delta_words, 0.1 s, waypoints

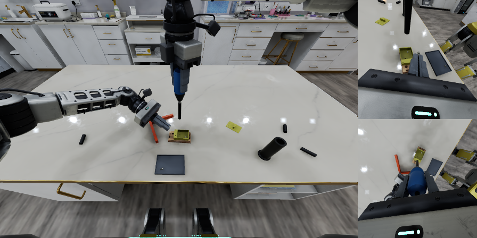R 2 198 319, 0 100 0, 53 0 -85, 37. L -48 387 306, 80 45 -40, -44 0 -90, 2. Base. Head 0 48. Camera 1237, 0 74 67, 100 0 0

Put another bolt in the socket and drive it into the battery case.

R right 1 down 2 tipaway 0 close 10 L right 1 away 10 tipnear 1 ccw 8 tipright 4 close 1 B501500500 E500500
